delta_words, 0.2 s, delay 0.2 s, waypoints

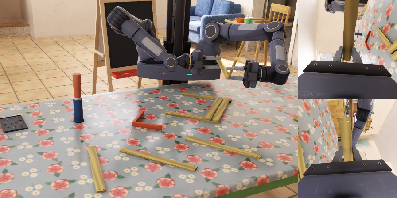R 336 465 1722, 100 0 -2, 0 -100 0, 31. L 354 466 1557, -100 -1 2, -1 100 0, 30. Base. Camera 1446, 1 36 93, 100 -2 0

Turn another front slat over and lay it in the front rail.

R right 0 ccw 1 tipleft 1 close 10 L away 1 tipaway 0 open 16 B500500500
